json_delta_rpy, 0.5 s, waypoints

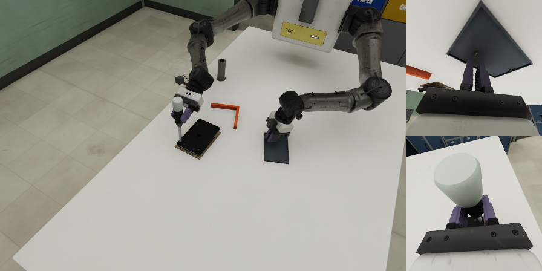R 819 -234 162, 92 -1 -40, -1 -100 0, 31. L 631 78 37, 19 -18 -97, 66 76 -1, 9. Base. Camera 1404 203 865, -58 -33 -74, -50 87 0

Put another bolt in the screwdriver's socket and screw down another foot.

{"right": {"position": {"x": -0.7, "y": 0.3, "z": -5.1}, "rotation": {"roll": -0.1, "pitch": 0.6, "yaw": -0.1}, "grip": 0.01}, "left": {"position": {"x": -0.9, "y": -0.1, "z": -0.6}, "grip": 0.10}, "base": {"forward": 0.1, "left": 0.0, "turn_left": 0.0}}
